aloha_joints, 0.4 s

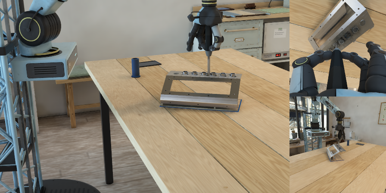R joints 19 34 31 98 -21 54 -95, 734 42 217, -1 -1 -100, -43 90 0, 22, tips 0 -26 158, 30 95 177, 0 19 161, -30 95 176. Torso joints 464. Camera 408 -1680 579, 3 95 -31, 100 -4 -3
[0.333, 0.598, 0.547, 1.713, -0.374, 0.947, -1.652, 0.14, 0.000, -0.026, 0.158, 0.030, 0.095, 0.177, 0.000, 0.019, 0.161, -0.030, 0.095, 0.176, 0.464]

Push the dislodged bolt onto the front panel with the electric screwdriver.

[0.332, 0.595, 0.548, 1.712, -0.373, 0.950, -1.651, 0.05, 0.000, -0.013, 0.151, 0.030, 0.095, 0.176, 0.000, 0.000, 0.150, -0.030, 0.096, 0.176, 0.464]
